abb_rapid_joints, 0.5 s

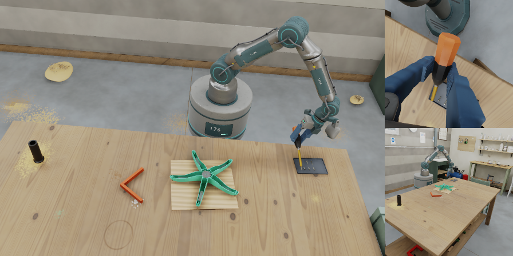R joints -62 37 107 -9 53 60, 277 395 59, -2 -31 -95, -16 94 -30, 31. Torso joints 110. Base. Camera 1503 -129 1283, -71 -1 -70, -6 100 6
MoveAbsJ [-61.9,37.1,106.6,-8.9,52.6,59.5], vmax, fine, tool0;
g_MoveTo 31.0;
Set_torso [110.0];
Set_base [0.0,0.0,0.0];

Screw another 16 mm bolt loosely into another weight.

MoveAbsJ [-61.6,35.2,107.8,-9.7,53.9,58.2], vmax, fine, tool0;
g_MoveTo 21.8;
Set_base [0.0,0.2,0.0];
